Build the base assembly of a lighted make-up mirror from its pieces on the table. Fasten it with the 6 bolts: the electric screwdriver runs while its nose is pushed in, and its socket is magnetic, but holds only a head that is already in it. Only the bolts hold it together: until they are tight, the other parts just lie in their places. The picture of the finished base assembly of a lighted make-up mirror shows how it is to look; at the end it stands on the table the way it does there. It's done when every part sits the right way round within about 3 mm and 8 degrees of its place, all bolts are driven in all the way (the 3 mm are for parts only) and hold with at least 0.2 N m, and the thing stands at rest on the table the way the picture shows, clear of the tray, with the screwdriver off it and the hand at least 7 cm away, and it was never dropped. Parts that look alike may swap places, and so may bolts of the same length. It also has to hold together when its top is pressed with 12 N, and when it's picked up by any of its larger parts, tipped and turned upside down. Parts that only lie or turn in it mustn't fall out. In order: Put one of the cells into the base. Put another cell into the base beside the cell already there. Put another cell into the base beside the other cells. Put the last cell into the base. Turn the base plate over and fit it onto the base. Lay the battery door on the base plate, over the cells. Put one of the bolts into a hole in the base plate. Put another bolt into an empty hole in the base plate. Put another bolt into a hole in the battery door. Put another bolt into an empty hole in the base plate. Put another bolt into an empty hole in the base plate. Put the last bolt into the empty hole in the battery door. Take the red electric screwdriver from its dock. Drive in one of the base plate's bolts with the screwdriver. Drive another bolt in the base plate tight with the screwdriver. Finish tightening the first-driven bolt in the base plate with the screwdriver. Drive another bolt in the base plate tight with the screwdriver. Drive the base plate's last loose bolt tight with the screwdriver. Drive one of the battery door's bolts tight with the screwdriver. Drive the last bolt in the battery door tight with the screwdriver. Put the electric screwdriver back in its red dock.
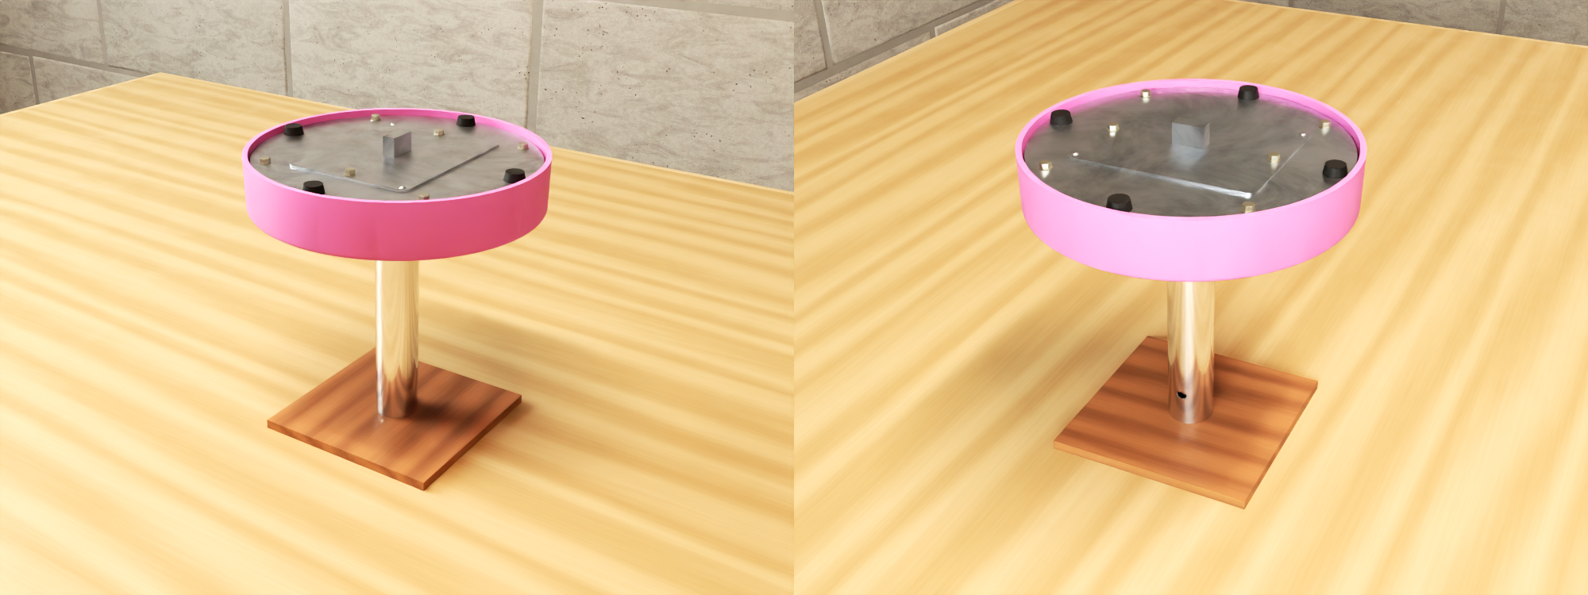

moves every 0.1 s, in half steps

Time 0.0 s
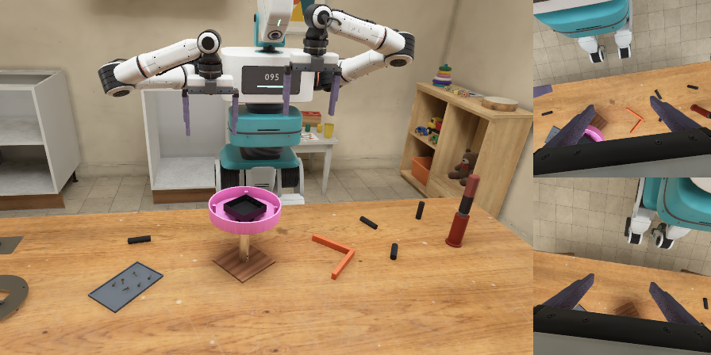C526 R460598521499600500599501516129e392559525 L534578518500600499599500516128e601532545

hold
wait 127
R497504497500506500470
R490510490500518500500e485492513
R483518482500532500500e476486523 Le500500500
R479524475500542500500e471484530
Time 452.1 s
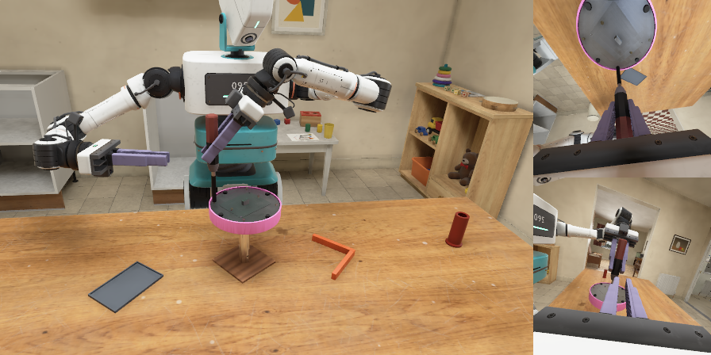C526 R446587447600500501501490400015e353598516 L466586452439578490516500401028e571555493

hold
hold
L500500500
L499502497
L500502496
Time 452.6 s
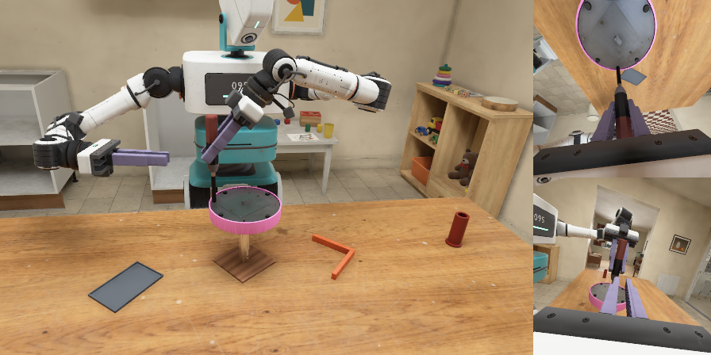C526 R447587447600500501501490400015e353598516 L466587451439579490516500401028e571555493

L502500497
L504500498
hold
L503500502
L502500504
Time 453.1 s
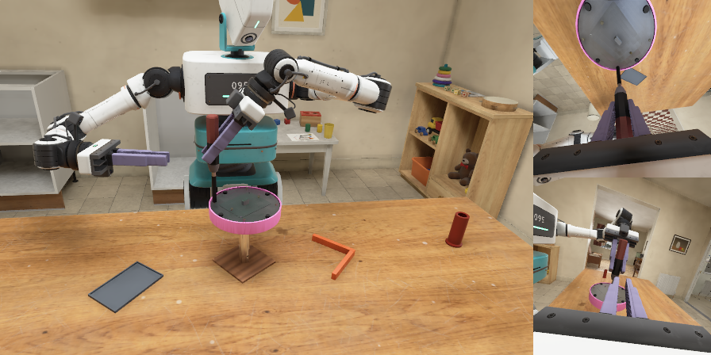C526 R446587447600500501501490400015e353598516 L466587451438578490516500401028e571555493

L501500505
L500500504
L498500503
L496500502
L495500501
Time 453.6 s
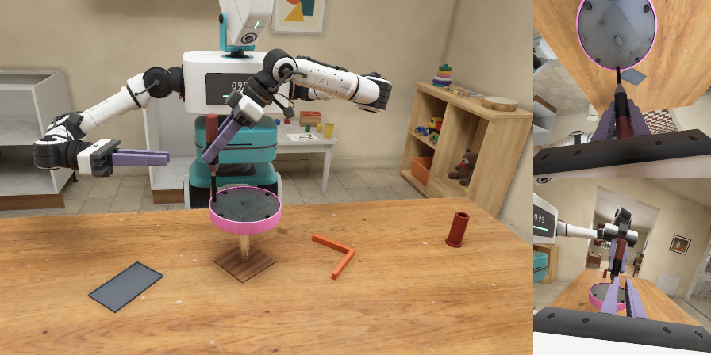C526 R447587447600500501501490400015e353598516 L466587452439578489516499401028e571555493

L496500500
L497500498
L498498496
L500498496
L500498496
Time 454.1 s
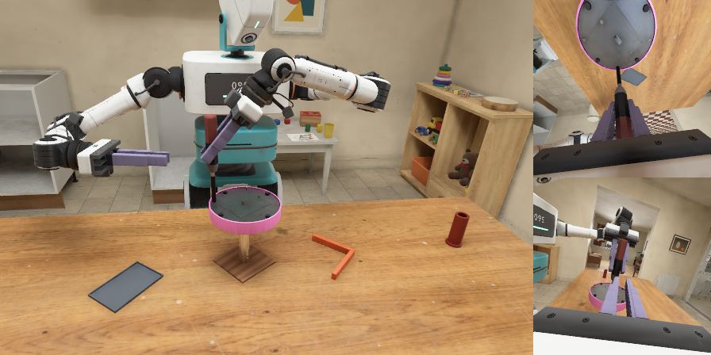C526 R447587447600500501501490400015e353598516 L466587451439579490516500401028e570555492

L502498497
L502498497
hold
L502498501
hold
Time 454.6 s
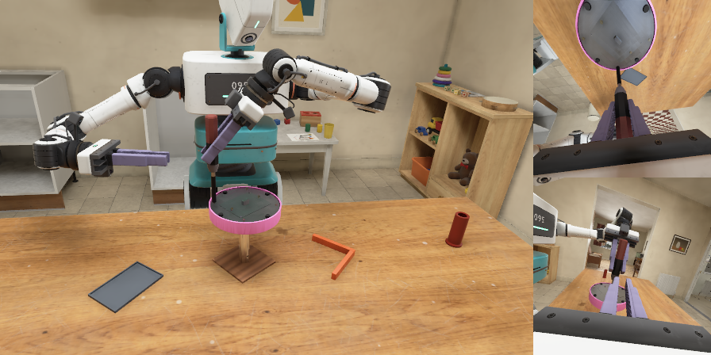C526 R446587447600500501501490400015e353598516 L466587451439578490516500401027e570555493

hold
hold
hold
hold
hold
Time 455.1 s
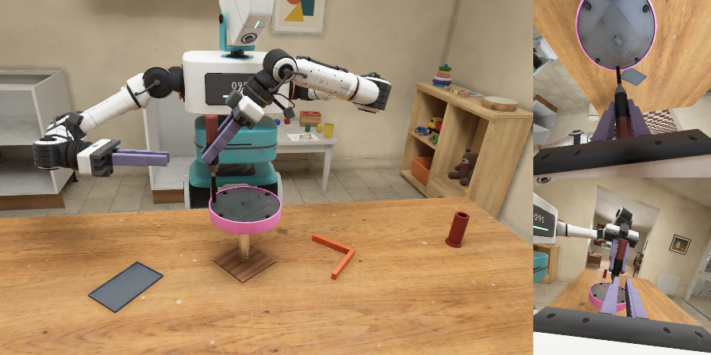C526 R446587447600500501501490400015e353598516 L466587451439578490516500401027e571555493

L499500502
L499504502
L500508500
L500512500
hold
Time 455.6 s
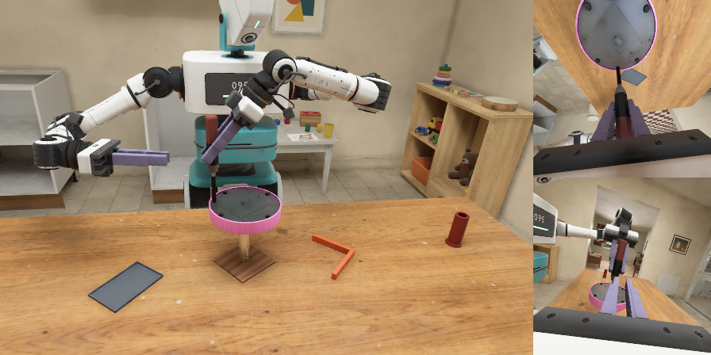C526 R447587447600500501501490400015e353598516 L466587451439578490516500401027e571555493

L501510498
hold
L500510500
L499512502
hold
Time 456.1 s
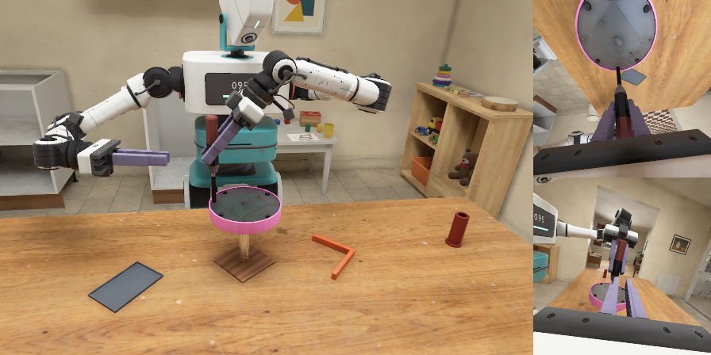C526 R447587447600500501501490400015e353598516 L466587452439578489516499401027e571556493

hold
L500512500
hold
hold
L501512498
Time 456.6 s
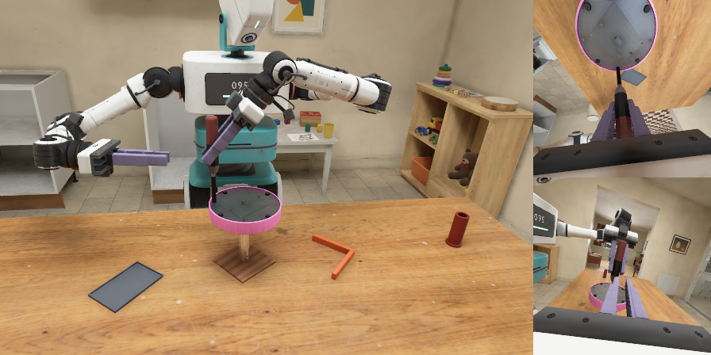C526 R447587447600500501501490400015e353598516 L466588452439578489516499401027e571556493

hold
hold
hold
L498512499
hold
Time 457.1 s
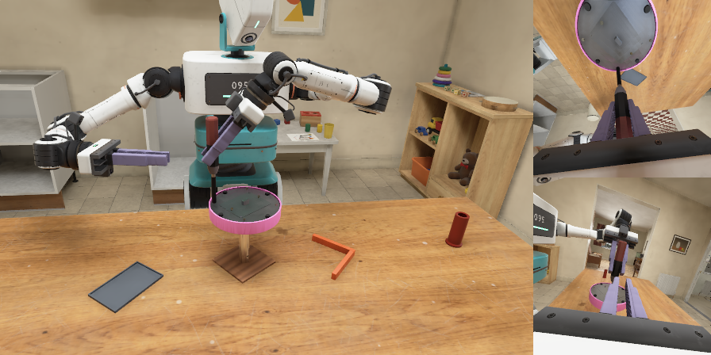C526 R447587447600500501501490400015e353598516 L466588451439578490516500401027e571556493

L500512500
hold
L501512498
hold
hold
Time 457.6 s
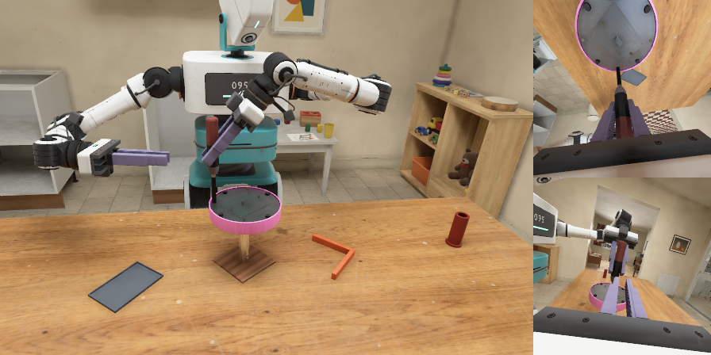C526 R447587447600500501501490400015e353598516 L466588451438578490516500401027e571556493

hold
hold
Le464608482
hold
L502512497
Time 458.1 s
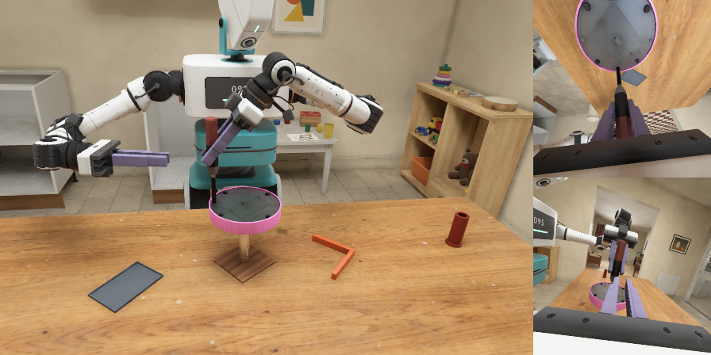C526 R446587447600500501501491400015e353600516 L466588451439578490516500401027e567569490

hold
L500512500
hold
hold
L500512500
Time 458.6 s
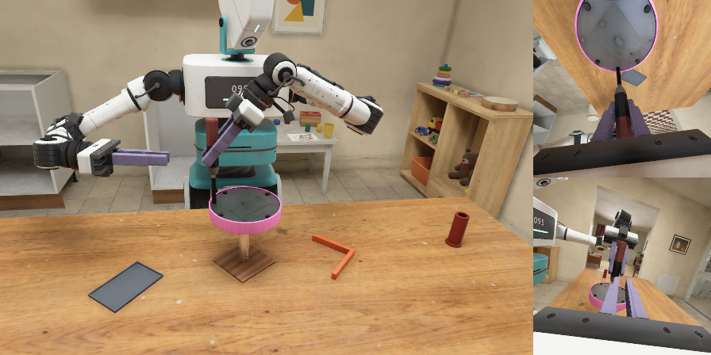C526 R447587447600500501501490400015e353600516 L466588451438578490516500401027e567569490

hold
hold
hold
L501512498
hold
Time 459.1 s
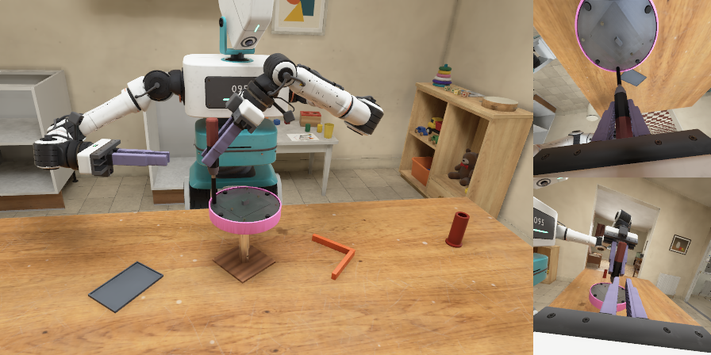C526 R446587447600500501501490400015e353600516 L466589451438578489517500401027e567570491

L500512500
hold
hold
hold
hold
hold
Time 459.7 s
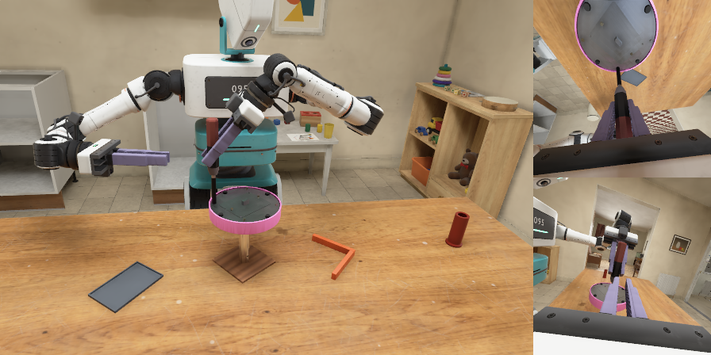C526 R447587447600500501501490400015e353600516 L466589451438578490516500401027e567570491

hold
hold
hold
hold
hold
hold
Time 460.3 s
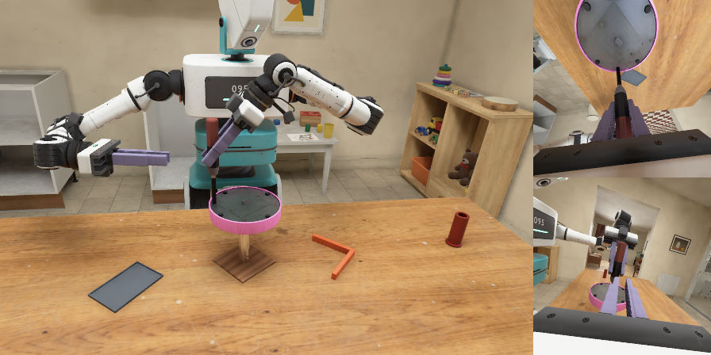C526 R447587447600500501501490400015e353600516 L466589451438578490516500401027e567570491

hold
hold
hold
hold
hold
